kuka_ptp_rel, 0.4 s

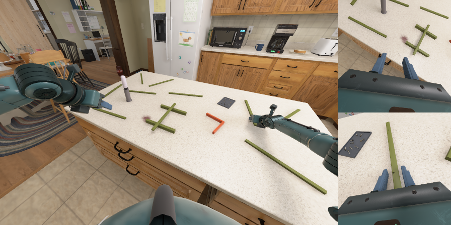R joints 60 52 -81 40 68 -15 -156, 654 -594 17, 75 -26 -60, -33 -94 0, 36. L joints 84 67 -71 125 67 -75 -131, 492 249 261, 63 -11 -77, -17 -99 0, 45. Torso joints 345. Base. Head -2 39. Camera 115 -3 525, 78 -3 -63, -4 -100 0

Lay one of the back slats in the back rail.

R: PTP_REL {A1 0.12, A2 -0.37, A3 -0.04, A4 -0.80, A5 1.75, A6 0.07, A7 -1.86}
R: GRIP(14.3)
